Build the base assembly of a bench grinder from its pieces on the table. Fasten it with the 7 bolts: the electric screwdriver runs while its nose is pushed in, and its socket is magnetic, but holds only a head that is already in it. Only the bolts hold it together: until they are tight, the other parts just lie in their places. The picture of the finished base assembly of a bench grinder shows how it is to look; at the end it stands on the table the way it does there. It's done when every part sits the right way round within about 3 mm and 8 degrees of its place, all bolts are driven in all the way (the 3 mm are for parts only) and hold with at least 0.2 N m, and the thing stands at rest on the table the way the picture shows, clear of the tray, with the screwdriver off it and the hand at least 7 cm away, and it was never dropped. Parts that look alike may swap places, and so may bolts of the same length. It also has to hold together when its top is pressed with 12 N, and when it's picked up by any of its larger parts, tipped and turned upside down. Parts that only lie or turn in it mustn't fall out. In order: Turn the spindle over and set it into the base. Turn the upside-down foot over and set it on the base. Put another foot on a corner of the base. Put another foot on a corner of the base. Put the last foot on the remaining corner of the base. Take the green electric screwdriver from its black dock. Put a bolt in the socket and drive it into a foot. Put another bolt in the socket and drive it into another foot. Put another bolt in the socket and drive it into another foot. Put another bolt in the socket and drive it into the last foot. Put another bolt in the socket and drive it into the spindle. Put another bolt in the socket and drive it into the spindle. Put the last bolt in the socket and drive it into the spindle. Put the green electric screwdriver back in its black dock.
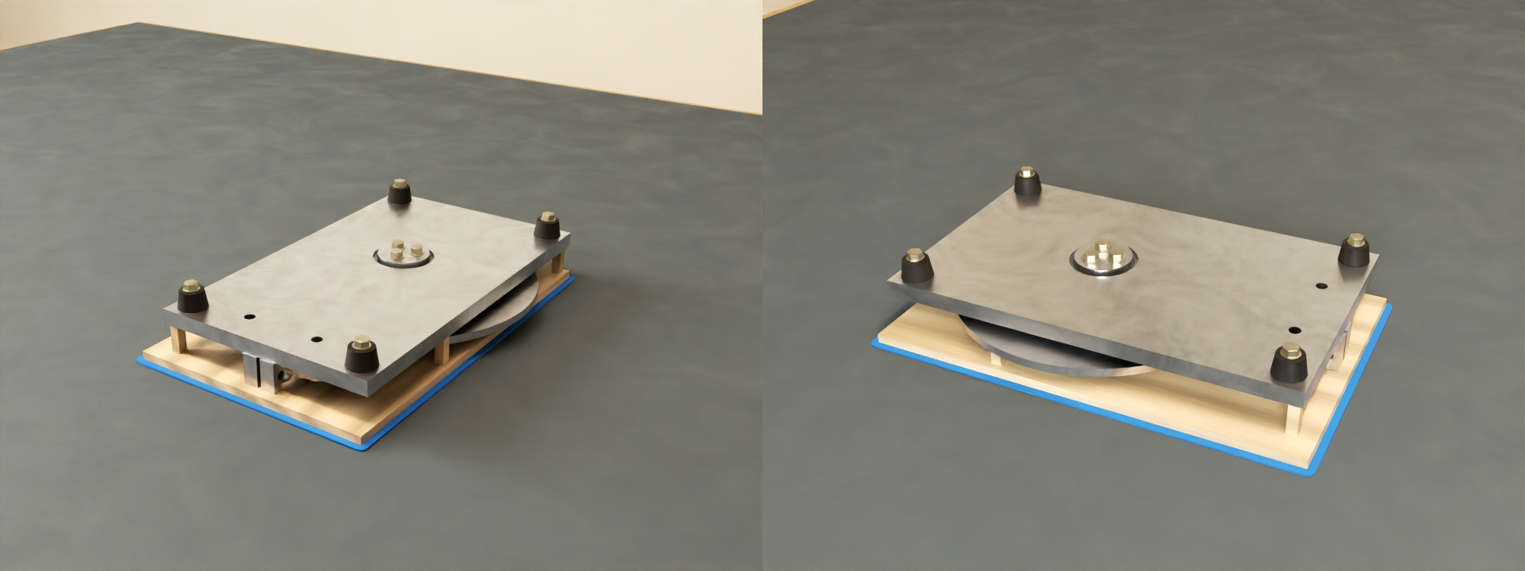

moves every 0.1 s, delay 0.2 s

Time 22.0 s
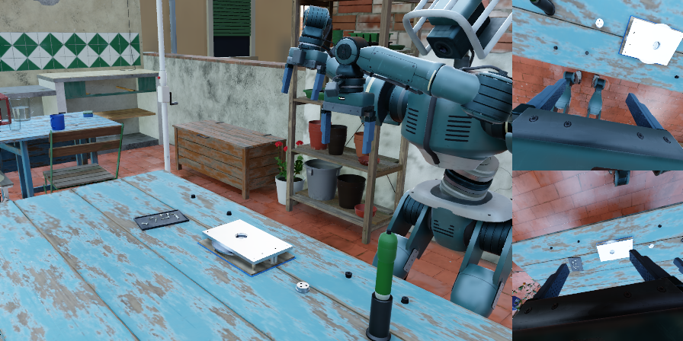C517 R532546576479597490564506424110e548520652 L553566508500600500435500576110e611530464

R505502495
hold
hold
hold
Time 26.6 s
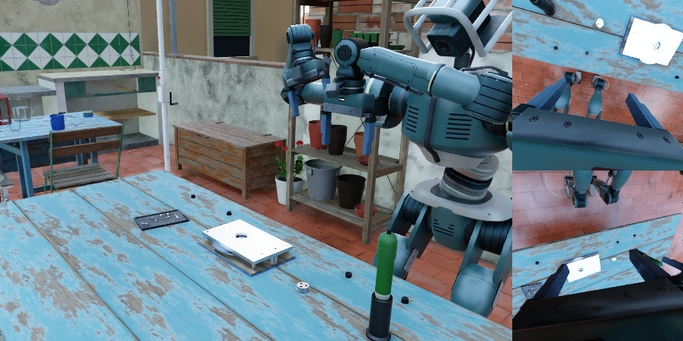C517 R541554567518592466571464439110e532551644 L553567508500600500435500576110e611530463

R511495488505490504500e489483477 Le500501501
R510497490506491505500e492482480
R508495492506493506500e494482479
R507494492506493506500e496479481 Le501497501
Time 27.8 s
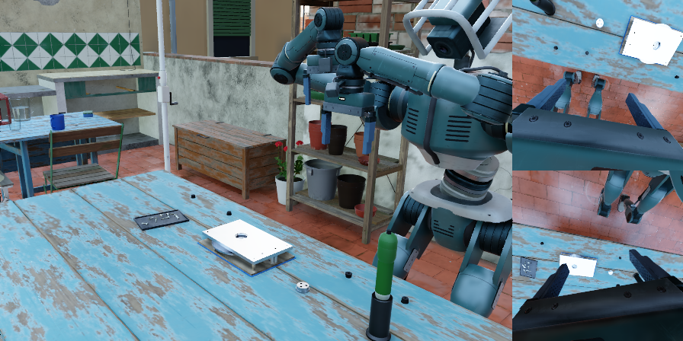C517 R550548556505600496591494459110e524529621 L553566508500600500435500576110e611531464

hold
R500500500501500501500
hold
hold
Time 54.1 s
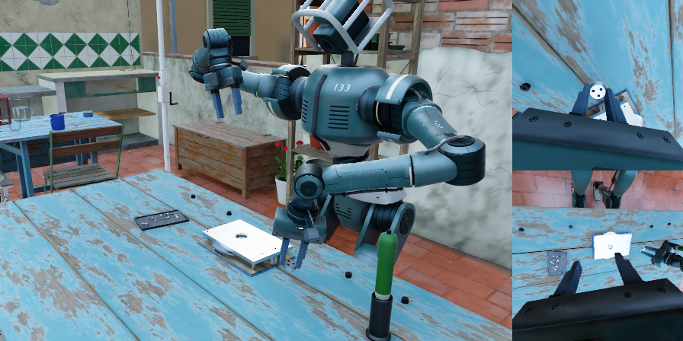C517 R481562573522594475575468442056e453534655 L519629485481596522402480506027e602561465

R498537461488518473500 L461480530529500528500
R497535461489516472500 L460479529529500528500
R497534463490515471500 L460479527529499527500
R498534464491514470500 L461479525529499527500
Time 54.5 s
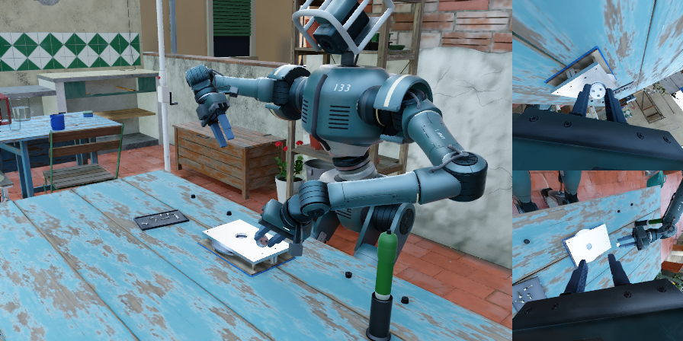C517 R480578557544575450540434436038e453546659 L503620498450565558417446489027e605570467

R498534465493512469500 L465479525527500526500e480546522
R497533465493510469500 L470479526524500523500
R497532465494509468500e501543474 L476485523517499515500
R497532465494507468500 L484493517
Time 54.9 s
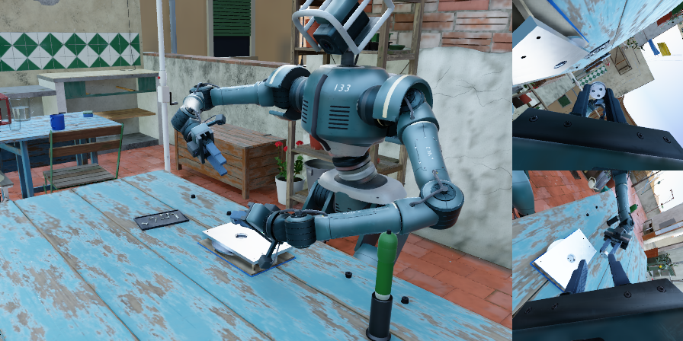C517 R478592542560544433495419442038e452558654 L488611510435515575440430462027e598589475

R498529466495505470500 L491498509502500502500
R501525469496503474500 L497499504
R505515475497501483500 L500500501
R509507481498501493500
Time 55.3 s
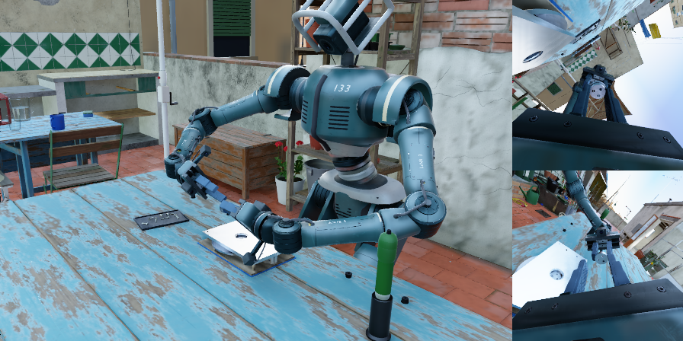C517 R477606528565509425454425451038e454578642 L482608516434500575447429453027e592597481

R508501489
hold
R500500500500500500500
hold
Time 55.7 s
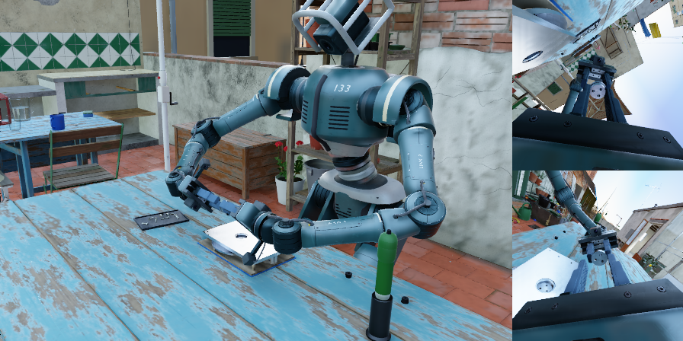C517 R479608521565500424446429454038e457587633 L482608516434500575447429453027e592597481

hold
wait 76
R501500498
R503500495
R505500492500499500500
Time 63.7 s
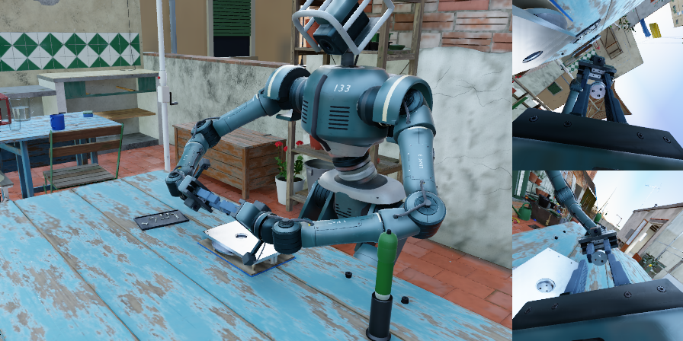C517 R479608521565500424446429454038e457587633 L482608516434500575447429453027e592597481

R505500492
R504500493
hold
R501500499
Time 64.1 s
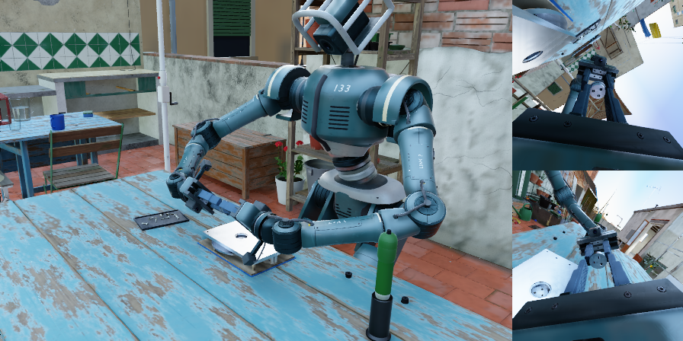C517 R481608518566500425447429453038e457588630 L482608516434500575447429453027e592597481

R500500500500500500486
hold
hold
hold
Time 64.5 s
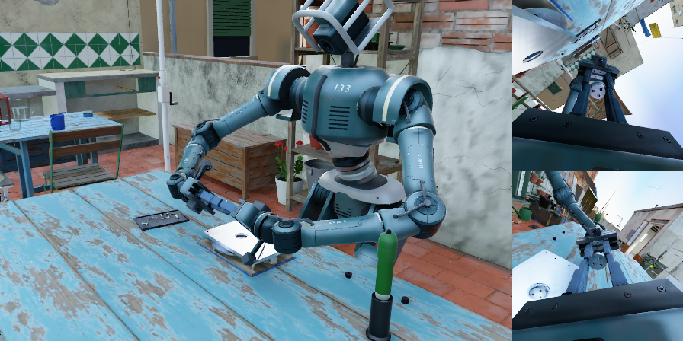C517 R481608517566500425447429454031e457588630 L482608516434500576447429453027e592597481

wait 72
L500500500500500500515
L500500500500500500514
hold
R500500500
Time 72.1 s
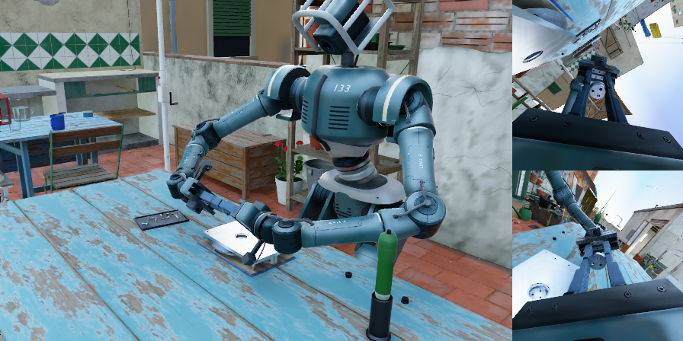C517 R481608517566500425447429454030e457588629 L482608516434500576447429453029e592597481

R500500501 L501500500
R496501505500500502500 L505501495
R493502510500500506500 L512502488499500499495
R497505509499499517500e492483509 L524505486493500494500
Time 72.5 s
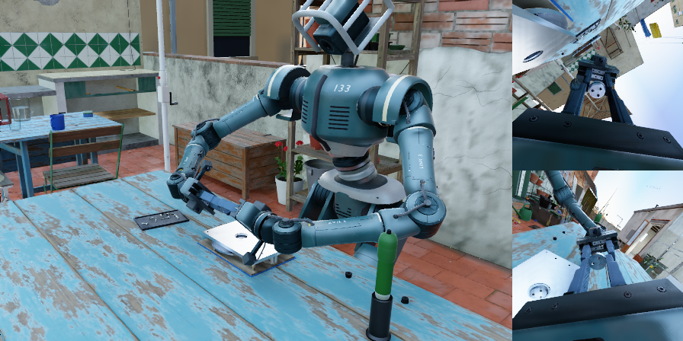C517 R481609517566500425447429453030e457588630 L482608516435500576447429454041e592597481

R505508505499498528500 L536509487487500488500
R509509503499495535500 L544513488482500483500
R509510503499492538500 L548517490478500479500
R508510504500489539500 L549518491476500477500
